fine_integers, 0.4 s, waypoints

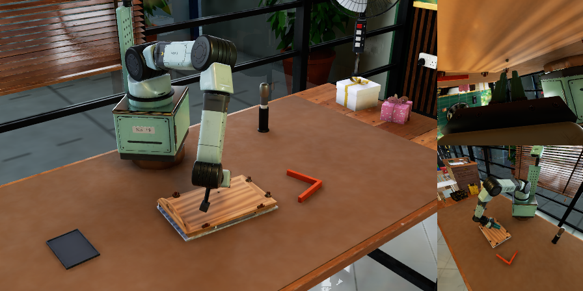R 265 -255 67, 0 82 -58, -100 0 0, 11. Camera 485 -1601 875, -14 88 -45, 99 15 -2
26462,-25504,6706,-16411,16479,8510,1113

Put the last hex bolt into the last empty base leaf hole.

26390,-25870,4261,-16407,16486,8508,1113
